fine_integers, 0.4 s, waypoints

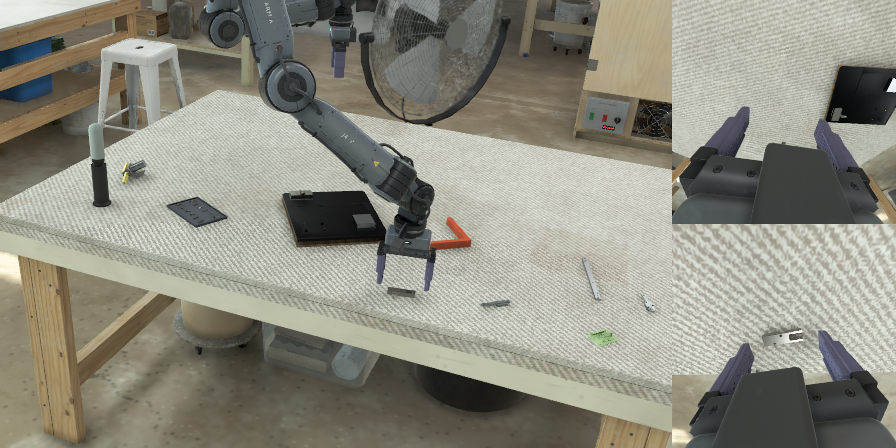R 402 -297 798, 0 0 -100, 97 -26 0, 94. L 288 398 1079, 0 0 -100, 0 -100 0, 94. Base. Camera 104 -1737 1663, 9 89 -45, 100 -7 6
40191,-29741,79801,-24870,-19143,-7,9400,28773,39804,107894,31406,66,-15,9400,0,0,0

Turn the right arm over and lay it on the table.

39929,-29591,77424,-24846,-19211,-51,7000,28785,39813,107903,31406,65,-13,9400,3,-1,0
